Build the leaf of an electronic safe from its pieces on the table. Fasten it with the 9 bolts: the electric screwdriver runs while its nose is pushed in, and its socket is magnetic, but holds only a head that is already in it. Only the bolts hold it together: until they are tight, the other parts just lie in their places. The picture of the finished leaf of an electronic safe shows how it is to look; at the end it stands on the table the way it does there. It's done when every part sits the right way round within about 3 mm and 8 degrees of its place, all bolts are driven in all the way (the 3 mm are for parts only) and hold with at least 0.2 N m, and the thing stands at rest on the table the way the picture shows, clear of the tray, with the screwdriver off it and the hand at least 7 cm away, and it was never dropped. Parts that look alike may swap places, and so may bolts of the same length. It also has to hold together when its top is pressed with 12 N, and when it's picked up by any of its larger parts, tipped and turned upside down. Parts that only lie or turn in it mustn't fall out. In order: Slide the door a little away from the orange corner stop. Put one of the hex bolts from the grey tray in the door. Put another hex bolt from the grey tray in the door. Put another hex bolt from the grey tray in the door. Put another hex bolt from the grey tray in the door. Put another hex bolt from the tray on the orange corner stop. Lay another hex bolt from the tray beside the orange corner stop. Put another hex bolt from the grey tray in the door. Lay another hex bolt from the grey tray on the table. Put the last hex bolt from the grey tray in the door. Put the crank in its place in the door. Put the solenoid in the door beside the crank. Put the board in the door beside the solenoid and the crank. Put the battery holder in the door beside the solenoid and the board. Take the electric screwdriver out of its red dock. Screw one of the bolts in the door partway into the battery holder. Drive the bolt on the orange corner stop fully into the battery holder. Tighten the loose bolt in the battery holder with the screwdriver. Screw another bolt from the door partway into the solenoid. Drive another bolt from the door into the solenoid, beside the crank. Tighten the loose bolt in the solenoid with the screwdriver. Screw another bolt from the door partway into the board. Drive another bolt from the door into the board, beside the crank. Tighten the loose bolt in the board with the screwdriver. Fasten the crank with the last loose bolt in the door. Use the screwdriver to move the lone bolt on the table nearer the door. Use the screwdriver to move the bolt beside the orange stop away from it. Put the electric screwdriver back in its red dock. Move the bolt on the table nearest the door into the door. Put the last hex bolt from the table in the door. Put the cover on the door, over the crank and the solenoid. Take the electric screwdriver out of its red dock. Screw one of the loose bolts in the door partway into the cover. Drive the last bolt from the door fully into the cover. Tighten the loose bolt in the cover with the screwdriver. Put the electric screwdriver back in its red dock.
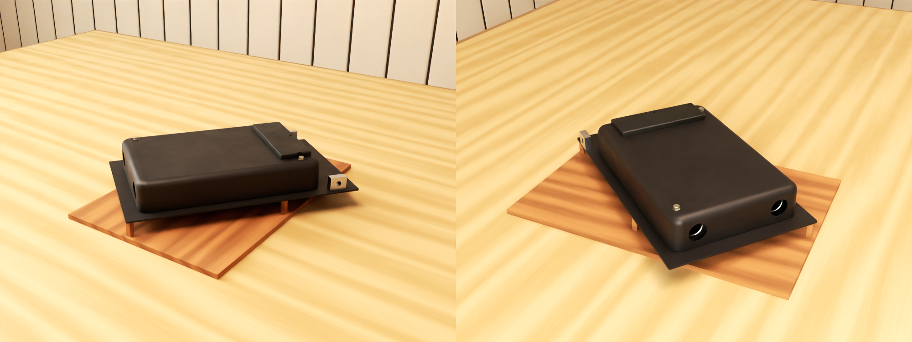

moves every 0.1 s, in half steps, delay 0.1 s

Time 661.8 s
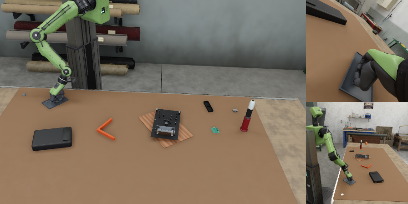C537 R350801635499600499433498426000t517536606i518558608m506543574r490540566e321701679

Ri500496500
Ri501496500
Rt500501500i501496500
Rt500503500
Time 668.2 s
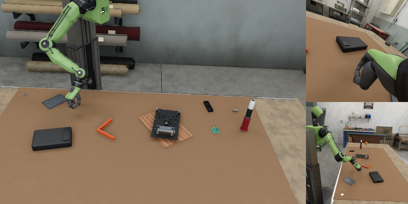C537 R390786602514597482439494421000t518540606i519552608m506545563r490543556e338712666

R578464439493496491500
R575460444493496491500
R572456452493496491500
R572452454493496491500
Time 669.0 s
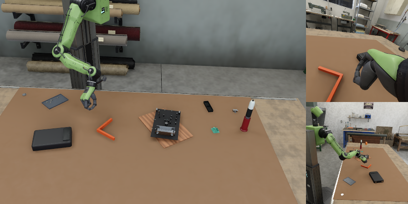C537 R422768580527593475443495418000t518540606i519552608m506545563r490543556e361718657

R552454465495496493500
R533468479497496495500t500505497
hold
R502496498
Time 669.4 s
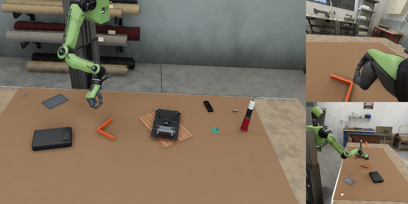C537 R431760573532591474445495417000t518540606i519552608m506545563r490543556e371718653

hold
hold
hold
R500506500
R500518500e500518500
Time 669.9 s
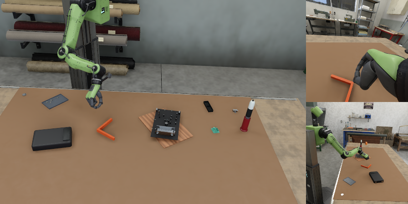C537 R431760573532591474445495417000t518540606i519552608m506545563r490543556e371718653

R500532502e498534500
R500546502e498550500
R500556500e500558500
R502564500e500568500
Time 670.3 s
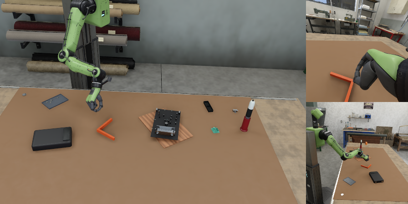C537 R431768573532591474445495417000t518540606i519552608m506545563r490543556e371724653

R502566500e500572498
R502564500e499576496
R500560500e497578495
R500548500e495572493
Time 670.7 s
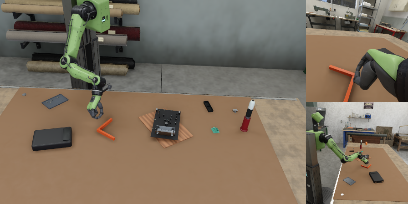C537 R431783573533591475446497416000t518540606i519552608m506545563r490543556e371737654

R500536500e495562493
R502520500e495546493
hold
hold
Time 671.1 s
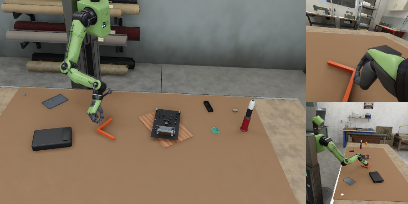C537 R431788573532591474445496417000t518540606i519552608m506545563r490543556e371745654

hold
hold
hold
hold
R500500500
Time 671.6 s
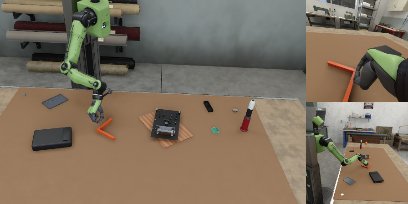C537 R431788573532591474445495417000t518540606i519552608m506545563r490543556e371745653

R500496500
hold
R500496500i501493496
hold
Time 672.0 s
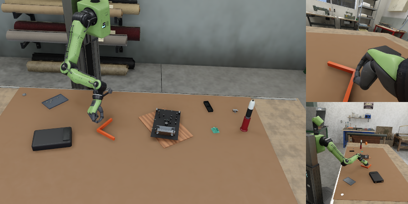C537 R431787573532591474445495417000t518540606i519552608m506545563r490543556e371745653

hold
hold
hold
hold
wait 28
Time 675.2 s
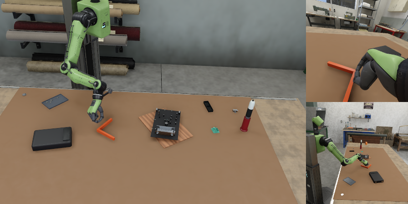C537 R431787573532591474445495417000t518539606i519551608m506545563r490543556e371745653

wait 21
R500508498
R501516494500500498500
R501522492502500498500
R501522492502498498500i501494495
R501520494
